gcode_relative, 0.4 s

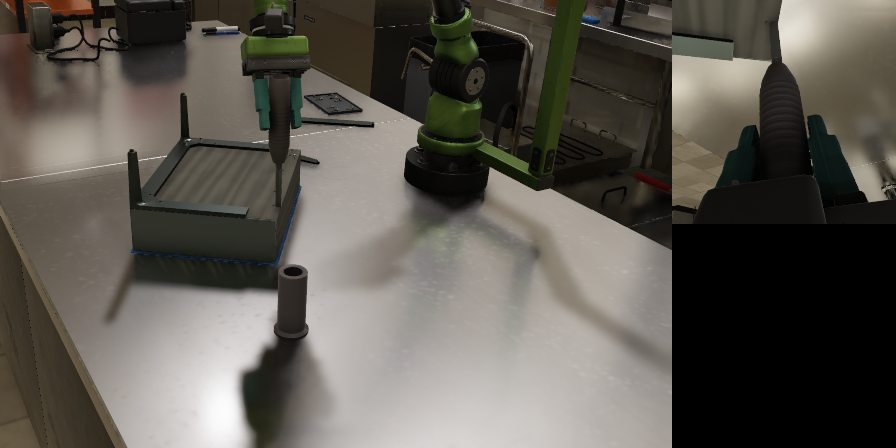R 453 125 224, 11 43 -90, -97 26 0, 37. Camera 977 1098 604, -49 -75 -44, -85 52 5

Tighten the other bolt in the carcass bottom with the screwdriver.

G91 G1 X-5.5 Y-6.6 Z23.0 A0.0 B0.0 C0.0 S27.1
